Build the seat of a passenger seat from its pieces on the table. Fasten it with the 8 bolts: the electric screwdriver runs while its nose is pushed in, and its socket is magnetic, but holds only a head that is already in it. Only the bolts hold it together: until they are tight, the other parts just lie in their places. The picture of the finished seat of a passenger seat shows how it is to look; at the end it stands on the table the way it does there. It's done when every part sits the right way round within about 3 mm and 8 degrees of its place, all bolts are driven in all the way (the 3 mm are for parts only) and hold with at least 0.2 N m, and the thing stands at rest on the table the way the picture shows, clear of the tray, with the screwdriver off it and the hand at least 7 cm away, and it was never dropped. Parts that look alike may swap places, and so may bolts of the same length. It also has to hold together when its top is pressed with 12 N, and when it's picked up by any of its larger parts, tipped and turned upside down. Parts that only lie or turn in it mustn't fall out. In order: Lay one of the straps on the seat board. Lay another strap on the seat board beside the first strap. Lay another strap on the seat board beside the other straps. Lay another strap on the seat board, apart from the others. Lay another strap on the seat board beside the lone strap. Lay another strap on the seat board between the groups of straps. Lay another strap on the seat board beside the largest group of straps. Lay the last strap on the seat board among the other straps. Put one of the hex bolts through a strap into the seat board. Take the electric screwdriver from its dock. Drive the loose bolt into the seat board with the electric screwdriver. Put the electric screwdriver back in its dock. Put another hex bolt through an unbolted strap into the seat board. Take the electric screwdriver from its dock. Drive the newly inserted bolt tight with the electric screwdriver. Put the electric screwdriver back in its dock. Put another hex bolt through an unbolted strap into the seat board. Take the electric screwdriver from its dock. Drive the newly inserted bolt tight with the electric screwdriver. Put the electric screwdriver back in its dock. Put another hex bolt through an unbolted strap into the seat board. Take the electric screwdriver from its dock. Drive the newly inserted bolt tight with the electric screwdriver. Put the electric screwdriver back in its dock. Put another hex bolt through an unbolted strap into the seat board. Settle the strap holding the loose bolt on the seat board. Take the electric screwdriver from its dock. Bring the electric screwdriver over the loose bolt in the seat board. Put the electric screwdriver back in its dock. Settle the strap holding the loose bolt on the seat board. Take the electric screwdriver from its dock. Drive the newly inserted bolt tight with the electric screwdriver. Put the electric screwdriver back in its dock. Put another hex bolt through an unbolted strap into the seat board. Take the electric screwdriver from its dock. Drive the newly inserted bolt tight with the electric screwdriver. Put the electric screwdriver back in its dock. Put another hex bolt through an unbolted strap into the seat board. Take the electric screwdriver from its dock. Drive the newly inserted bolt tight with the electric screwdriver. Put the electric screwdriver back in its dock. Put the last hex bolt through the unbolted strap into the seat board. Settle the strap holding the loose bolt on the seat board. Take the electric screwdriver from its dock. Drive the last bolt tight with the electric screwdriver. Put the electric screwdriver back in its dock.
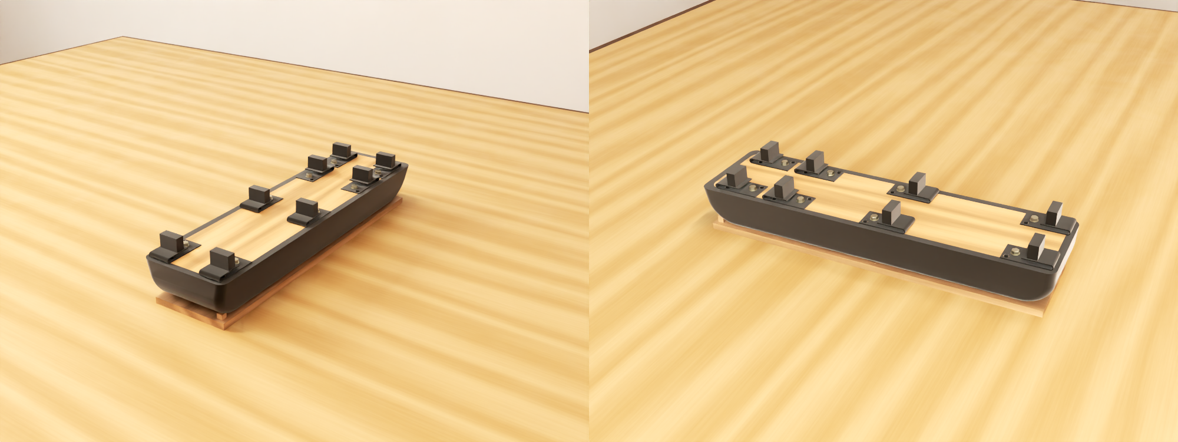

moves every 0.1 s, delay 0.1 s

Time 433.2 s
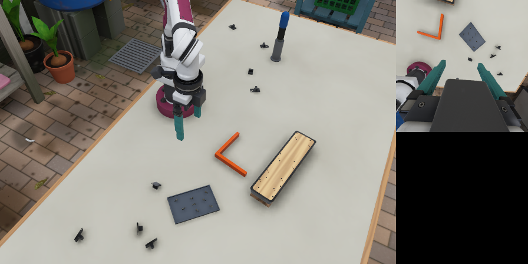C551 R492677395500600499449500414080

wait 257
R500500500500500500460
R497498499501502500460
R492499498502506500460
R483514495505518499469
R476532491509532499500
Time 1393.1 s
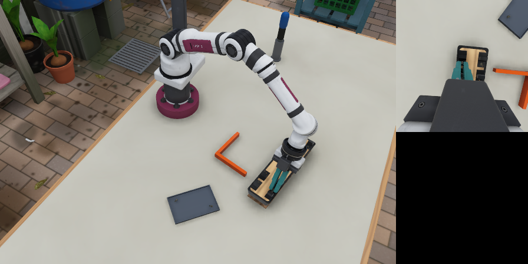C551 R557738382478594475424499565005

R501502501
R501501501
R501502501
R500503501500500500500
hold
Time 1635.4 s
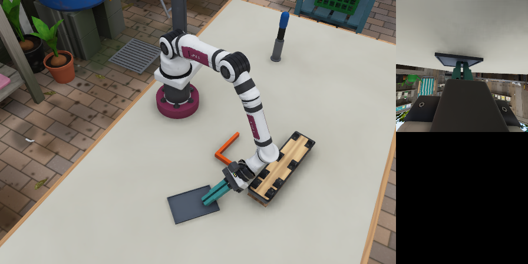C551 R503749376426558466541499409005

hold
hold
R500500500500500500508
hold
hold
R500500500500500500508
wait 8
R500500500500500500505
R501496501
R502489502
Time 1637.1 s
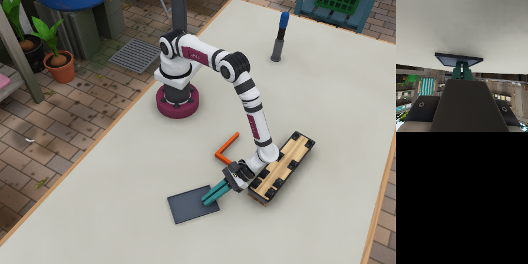C551 R503748377426558466541499409005

R511483505492506493500
R522479509481514484500
R527480512475520478500
R528484513473524475500
R527487513473527473500
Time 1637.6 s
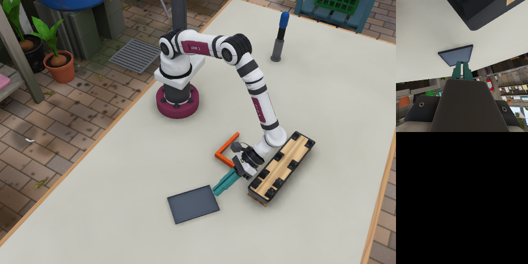C551 R516737382436567462503453412005

R527489513475529472500
R526490513477530472500
R526491513478532472500
R526492512480533472500
R526494512483534472500
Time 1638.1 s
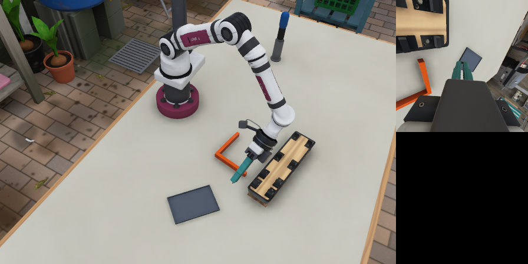C551 R530732389453580463432440457005

R526495512485536473500
R526494512486537474500
R527496513488538474500
R528498513490539475500
R530500513492540476500
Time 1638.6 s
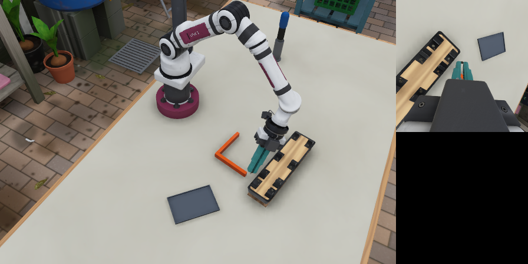C551 R545730396469590470407478531005

R531503514494540477500
R526510511496531483500
R519516507499519490500
R511515505500509495500
R504511503
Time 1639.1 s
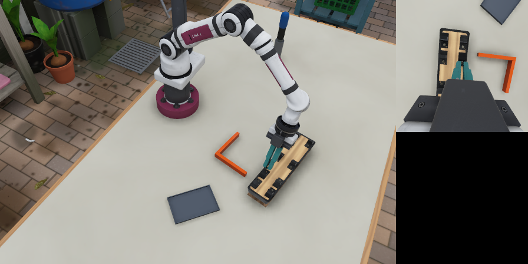C551 R555735400477594476425499566005

R501506501
hold
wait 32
R500501500
R500503500
R500503501
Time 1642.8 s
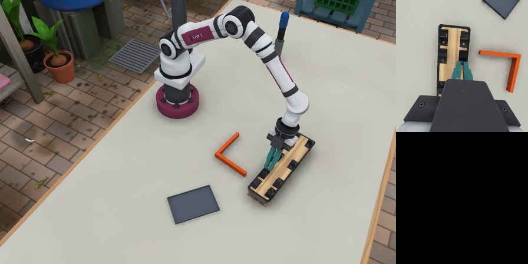C551 R556737401478594476425499566005

R500502501
R500503500
R500503500
R500502501
hold
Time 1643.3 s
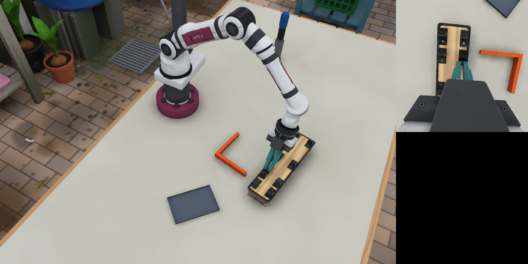C551 R556738401478594476425499566005

R500503502
R500504501
R500504501
hold
hold
hold
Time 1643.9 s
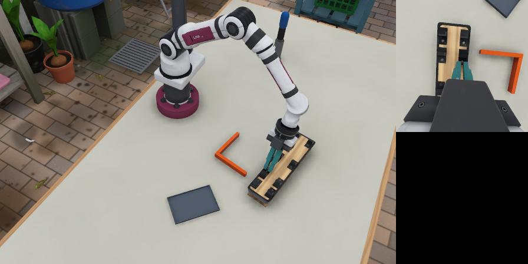C551 R556739401478594475425499566005

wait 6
R499502501
R499500501
R499498500
R499497498
R499497498
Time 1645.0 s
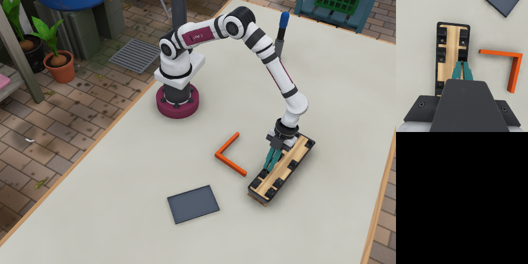C551 R555738401478595476425499566005

R500497499
R500497499
hold
hold
hold
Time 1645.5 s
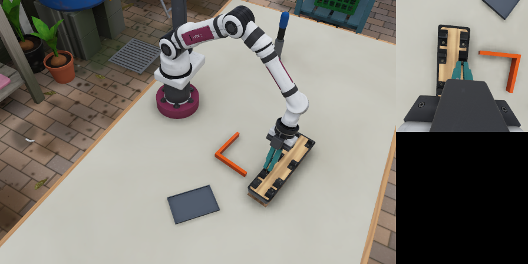C551 R555737401478594476425499566005

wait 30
R500501501
R500502501
R500503500
R501503500
R501503500
R500502500
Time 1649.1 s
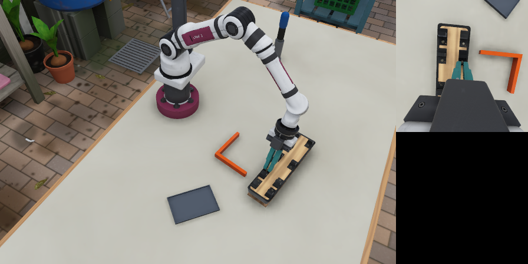C551 R556739401478594476425499566005

R500502500
R500501501
R500501501
R500502500
hold
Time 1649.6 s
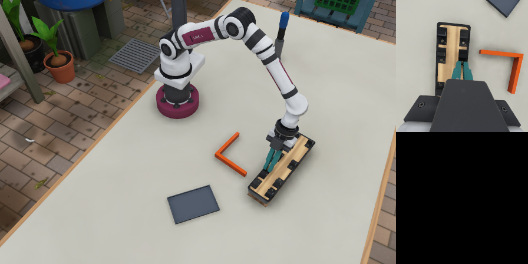C551 R555739401478594476425499566005

R500501500
hold
hold
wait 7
R500501499
hold
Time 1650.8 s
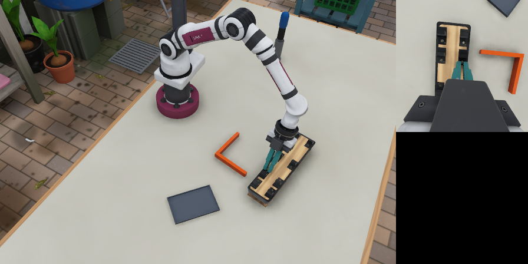C551 R555740401478594476425499566005

R499501499
R499500499
R498500499
hold
R499501499
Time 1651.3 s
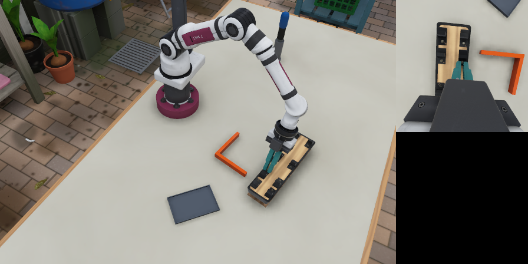C551 R555740400478595476425499566005

R500501499
R501501500
R501501500500500500505
R502501500
hold
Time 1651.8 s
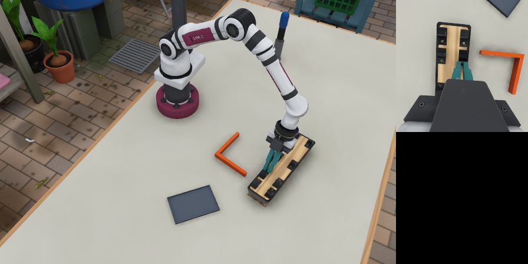C551 R555740401477594476425499566005

R502501500
R501501500500500499505
hold
R500500500
hold
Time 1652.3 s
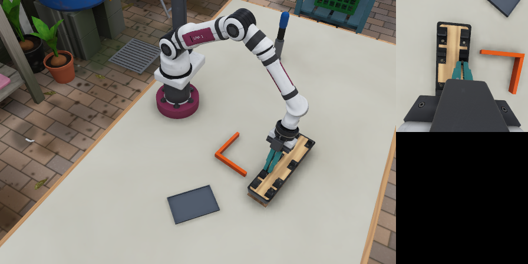C551 R556740401478595476425499566005

hold
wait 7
R500500500500500500509
R500499500
R501499500
hold
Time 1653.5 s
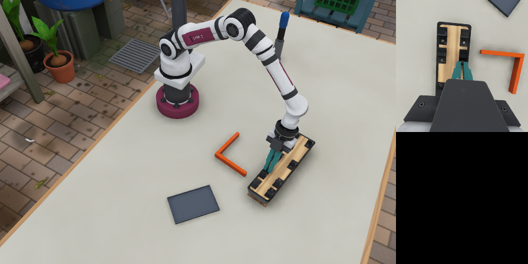C551 R556739401478595476425499566005

hold
R500500501500500500509
hold
R500500500
R500500500500500500514
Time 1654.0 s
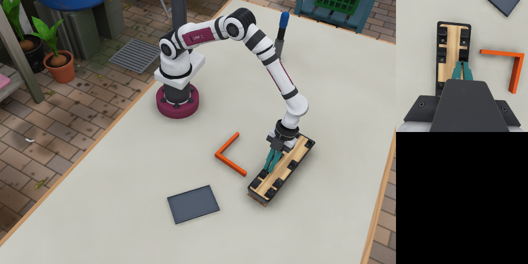C551 R556739401478595476425499566012

R500500500500500500506
R500500500500500500497
hold
hold
R500500500500500500497
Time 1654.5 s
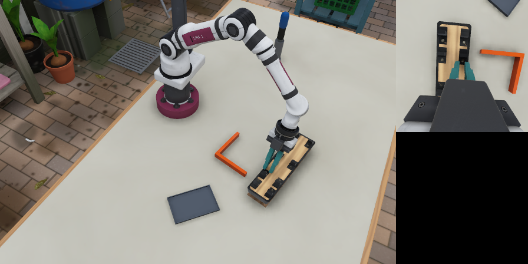C551 R556739401478595476425499566016

R500500500500500500497
hold
R500499500500500500497
R500498500
R500495501
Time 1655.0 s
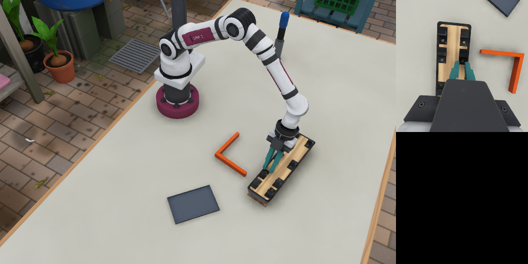C551 R556739401478595476425499566009

R501491502
R501490502500500500511
R500493501
R500496501
hold
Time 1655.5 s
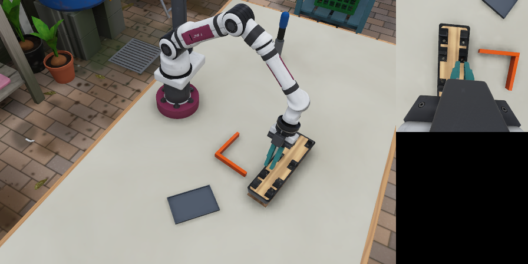C551 R556735402478595476425499566020

hold
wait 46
R499500500500500500507
R499497499
R498494498502500499500
R494493494509500494500
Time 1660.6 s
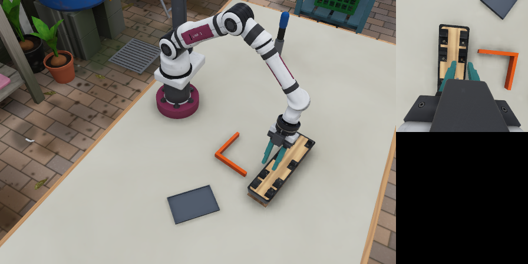C551 R555733401480596479425499566027

R490493488516500487500
R490497486516500486500
R493504489512500488500
R496507494507500493500
R499505498
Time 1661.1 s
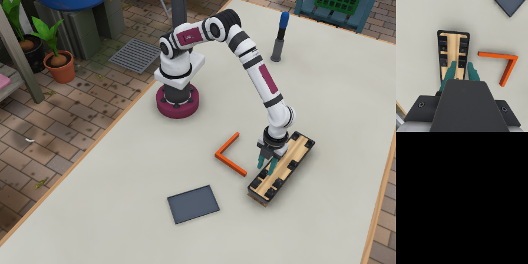C551 R551734396499600500425499566027

R500503500
R500501500500500500500
R500500500
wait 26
R500501500
R500503501
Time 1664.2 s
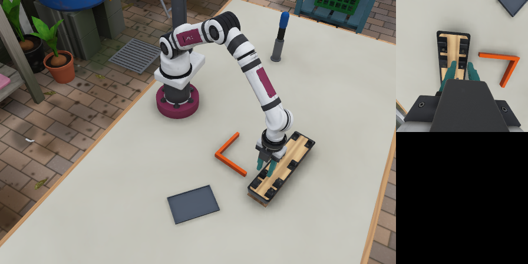C551 R551735396499600500425499566027

R501505501
R501507501
R500508501
R500506500
R500504499
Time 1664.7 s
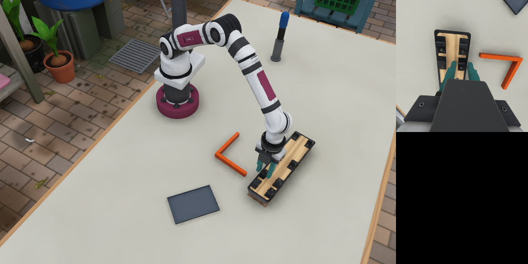C551 R552738396499600500425499566027

hold
hold
R500500500500500500495
hold
hold
R500500500500500500495
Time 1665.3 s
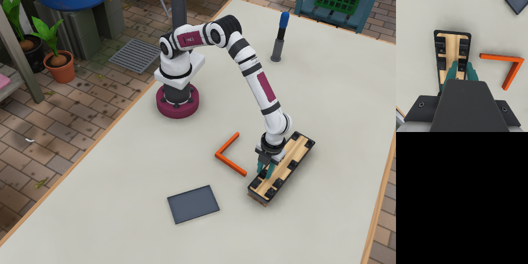C551 R551738396499600500425499566022

hold
R500500500500500500495
hold
hold
hold
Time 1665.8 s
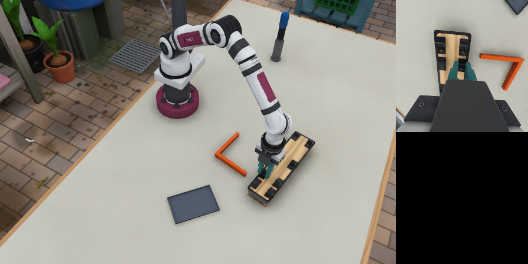C551 R551739396499600500425499566017

hold
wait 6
R500499500
R500497500
R500496500
hold
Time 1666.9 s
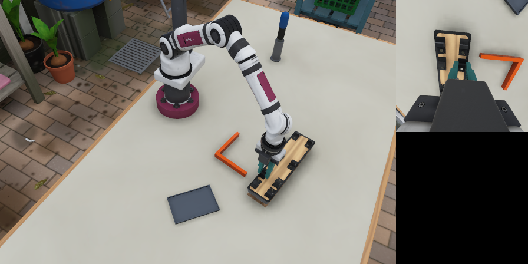C551 R551738396499600500425499566017

hold
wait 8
R500502501
R500504501
hold
hold
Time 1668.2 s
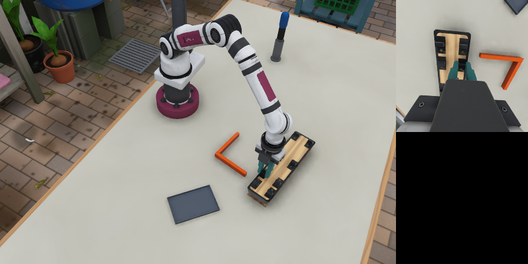C551 R551738396499600500425499566017

hold
hold
hold
R500501500500500500514
R500501500500500500510
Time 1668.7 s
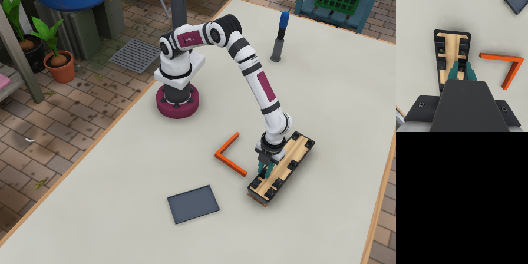C551 R551738396499600500425499566017

hold
hold
R500498500
R501494500
R501491499
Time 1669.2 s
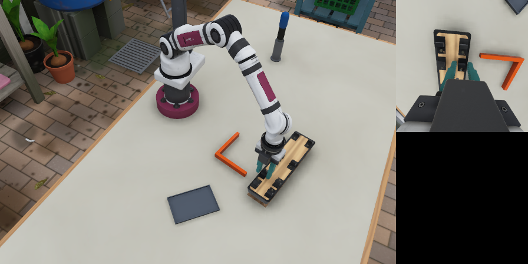C551 R551738396499600500425499566027

R500491499
R500493500
hold
hold
hold
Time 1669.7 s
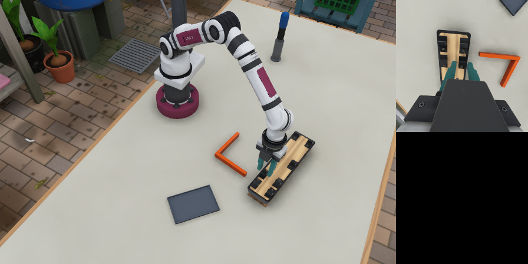C551 R552735396499600500425499566027

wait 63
R500500500500500500528
R500496503
R501492507500499500500
R503487519500494499500
R504482534499487498500
R506483543497480496500
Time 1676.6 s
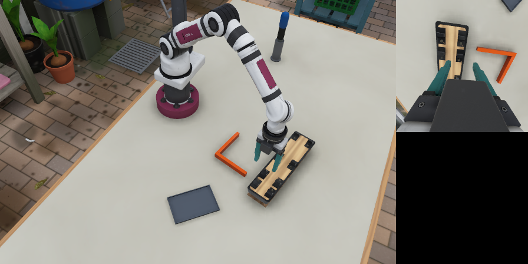C551 R553729405501600499419502558055

R507487547497475495500
R507490549497471495500
R507490550497469495500
R506491549497468495500
R506492548497468495500
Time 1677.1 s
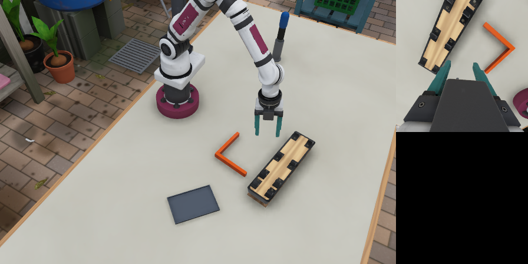C551 R557723431513599494401513508055

R507493548497468494500
R509494548496467493500
R510493548496467493500
R510492549496467493500
R510493551497467493500
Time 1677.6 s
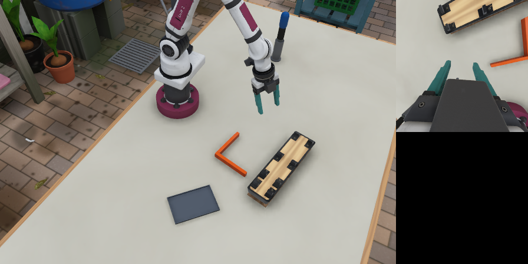C551 R563719459529596497421523443055

R509495552497467493500
R509496552496467492500
R510497552496467491500
R511496552496467491500
R511494553497468491500
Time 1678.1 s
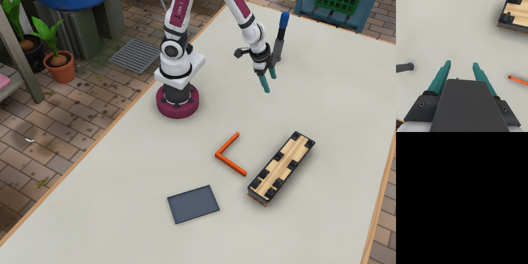C551 R569717487541591510472523407055

R509494553497469491500
R508494553497469490500
R509494551497470490500
R510493550497471490500
R510494549498472490500
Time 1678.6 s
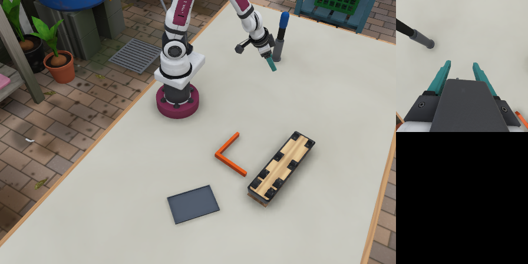C551 R573715512546585525524515404055

R511496549499473490500
R512496548499474489500
R513497548499476489500
R515498549499479491500
R516500551500483493500
